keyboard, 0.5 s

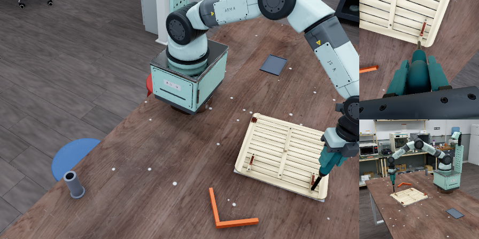R 433 707 496, 0 100 0, 100 0 7, 34. Camera 903, 0 73 68, 100 0 0

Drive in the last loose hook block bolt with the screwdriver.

> d1 f3 w1 x34
